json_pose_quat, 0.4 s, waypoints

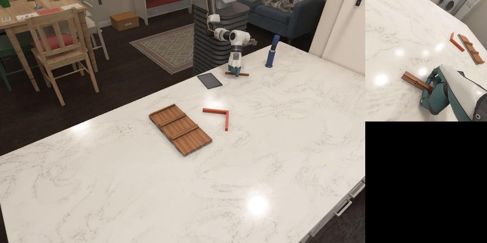R 582 -395 2, -5 10 -99, 73 -68 -11, 6, tips 17 31 107, 18 60 108, 7 45 63, -10 43 56, -22 42 51. Base. Camera 1497 -1433 832, -61 42 -67, 58 82 -1
{"arm": {"position": [0.582, -0.395, 0.002], "rotation": [0.055, -0.916, -0.397, 0.005], "gripper": 0.006, "thumb": [0.017, 0.031, 0.107], "index": [0.018, 0.060, 0.108], "middle": [0.007, 0.045, 0.063], "ring": [-0.010, 0.043, 0.056], "little": [-0.022, 0.042, 0.051]}, "base": [0.000, 0.000, 0.000]}

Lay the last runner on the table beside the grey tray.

{"arm": {"position": [0.582, -0.394, -0.002], "rotation": [0.055, -0.917, -0.396, 0.005], "gripper": 0.000, "thumb": [0.017, 0.034, 0.105], "index": [0.019, 0.057, 0.107], "little": [-0.021, 0.042, 0.051]}}
